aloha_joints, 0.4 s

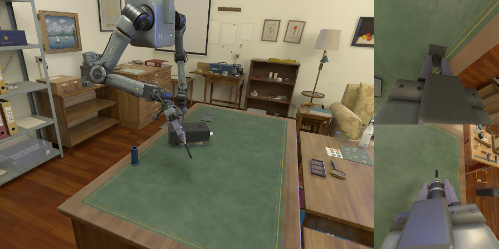R joints -31 20 1 116 14 -47 -18, 391 -406 276, 64 -30 -71, 15 -86 49, 37. L joints -16 41 -55 91 -11 -47 8, 102 236 37, 0 -1 -100, -90 -43 1, 24. Torso joints 693. Base. Camera 789 -1315 750, -34 85 -40, 92 39 5
[-0.286, 0.720, -0.966, 1.590, -0.195, -0.822, 0.147, 0.26, -0.541, 0.345, 0.024, 2.023, 0.241, -0.814, -0.312, 0.39, 0.693, 0.000, 0.000, 0.000]

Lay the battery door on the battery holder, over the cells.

[-0.270, 0.695, -0.979, 1.527, -0.182, -0.789, 0.124, 0.26, -0.542, 0.345, 0.024, 2.025, 0.242, -0.814, -0.312, 0.29, 0.694, 0.000, 0.000, 0.000]
